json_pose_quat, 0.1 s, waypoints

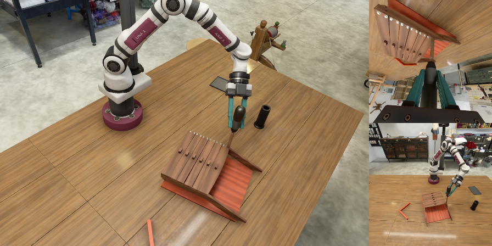R 457 127 201, 46 -55 -70, 77 64 0, 29. Camera 682 -484 829, -41 56 -72, 75 65 8
{"arm": {"position": [0.457, 0.127, 0.201], "rotation": [0.353, 0.389, 0.835, -0.167], "gripper": 0.029}}

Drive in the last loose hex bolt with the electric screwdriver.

{"arm": {"position": [0.457, 0.127, 0.197], "rotation": [0.353, 0.387, 0.836, -0.166], "gripper": 0.000}}
